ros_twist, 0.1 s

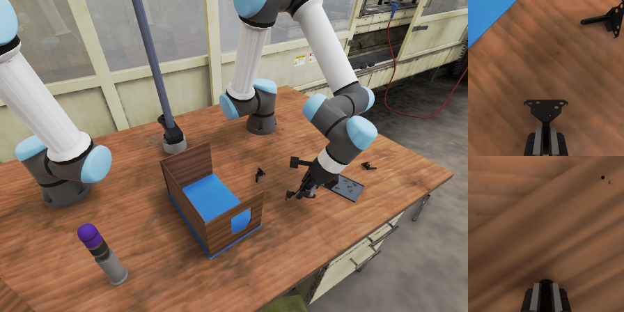R 498 -638 845, 0 0 -100, -3 100 0, 9. L 516 256 811, -27 -25 -93, -68 73 0, 5. Camera 861 -183 1394, -67 38 -64, 50 87 -2

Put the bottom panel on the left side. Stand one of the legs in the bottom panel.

right_twist: {linear: {x: -0.009, y: 0.071, z: 0.183}, angular: {x: 0.00, y: -0.01, z: -0.23}}
right_gripper: {position: 0.000}
left_twist: {linear: {x: 0.000, y: -0.001, z: 0.000}, angular: {x: 0.00, y: 0.00, z: 0.00}}
left_gripper: {position: 0.000}
